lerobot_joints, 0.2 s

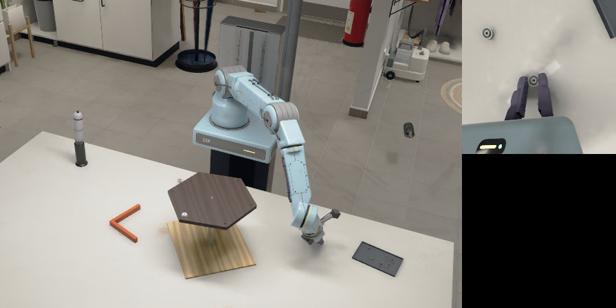R joints -44 76 -4 62 22 72 26, 450 488 21, -48 27 -83, 50 87 0, 18. Torso joints 585. Base. Camera 1853 623 1266, -79 -27 -56, -36 93 6
{"j1.pos": -44.1, "j2.pos": 76.3, "j3.pos": -4.2, "j4.pos": 61.7, "j5.pos": 21.8, "j6.pos": 71.9, "j7.pos": 25.6, "grip.pos": 24, "t1.pos": 585.2, "forward.pos": 0.0, "left.pos": 0.0, "turn_left.pos": 0.0}

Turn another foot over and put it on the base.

{"j1.pos": -51.5, "j2.pos": 72.7, "j3.pos": -11.6, "j4.pos": 67.7, "j5.pos": 23.9, "j6.pos": 61.8, "j7.pos": 31.8, "grip.pos": 19, "t1.pos": 585.8, "forward.pos": 0.0, "left.pos": 0.0, "turn_left.pos": 0.0}
